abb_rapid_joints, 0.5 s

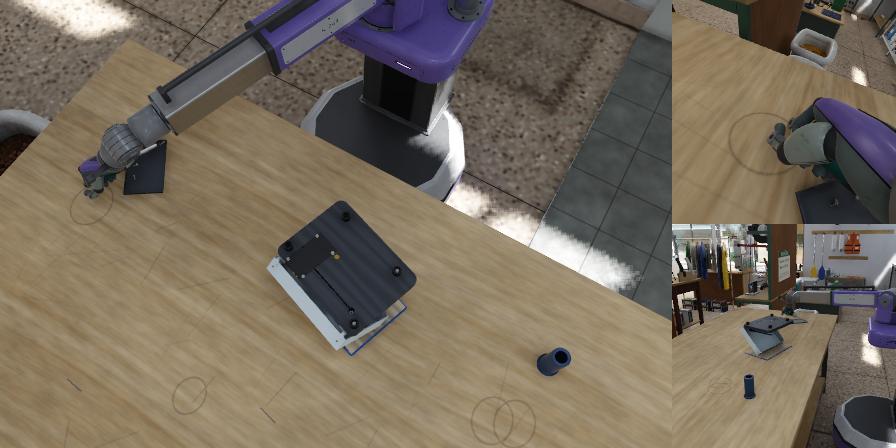R joints 22 84 237 -24 -58 87, 798 -355 18, 38 13 -92, -3 -99 -15, 0, tips 36 64 103, 18 32 74, 6 29 74, -8 26 68, -19 27 69. Torso joints 545. Base. Camera 1023 477 1300, -33 -22 -92, -53 85 -2
MoveAbsJ [22.2,84.3,237.0,-24.3,-58.0,86.5], vmax, fine, tool0;
g_MoveTo 0.0;
Set_thumb [35.7,64.5,102.5];
Set_index [18.3,32.0,74.4];
Set_middle [5.9,28.8,74.2];
Set_ring [-8.3,26.0,68.4];
Set_little [-19.3,27.5,68.7];
Set_torso [545.0];
Set_base [0.0,0.0,0.0];

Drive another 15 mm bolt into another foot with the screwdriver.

MoveAbsJ [21.3,83.8,236.9,-29.2,-58.4,89.3], vmax, fine, tool0;
Set_thumb [34.8,65.9,101.7];
Set_index [18.6,31.4,73.3];
Set_middle [6.0,28.8,73.8];
Set_ring [-8.9,26.0,64.4];
Set_little [-17.3,27.5,50.7];
Set_base [0.1,0.0,0.0];
